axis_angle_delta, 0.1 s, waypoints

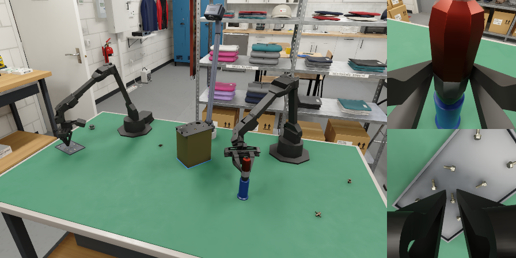R 379 -704 792, -1 0 -100, -86 -51 1, 11. L 478 273 897, 89 30 -34, 32 -95 -1, 33. Camera 1341 318 1507, -85 -26 -45, -29 96 0

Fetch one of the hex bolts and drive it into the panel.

right position: 0.1 0.0 -0.2
left position: -0.1 -0.1 0.0; rotation: -0.72 0.55 -0.43 0.5; gripper: 2.8
